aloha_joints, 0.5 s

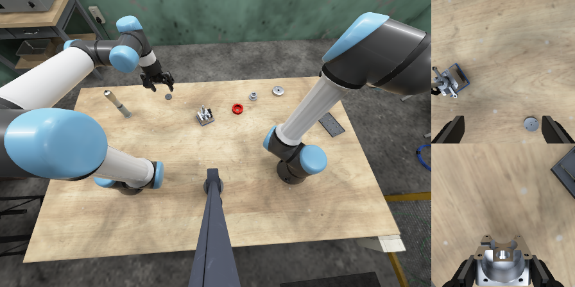R joints -43 14 114 128 89 -111, 528 -668 95, 1 2 -100, -92 39 0, 60. L joints 4 -4 112 101 83 -7, 463 224 220, -12 -12 -99, 17 98 -14, 85. Camera -103 -4 839, 38 -2 -92, -6 -100 0
[0.077, -0.069, 1.948, 1.764, 1.445, -0.114, 1.00, -0.758, 0.240, 1.990, 2.228, 1.550, -1.933, 0.70]

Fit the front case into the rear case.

[0.140, 0.193, 1.542, 1.365, 1.242, -0.429, 0.96, -0.669, 0.087, 2.073, 2.137, 1.440, -1.759, 0.59]
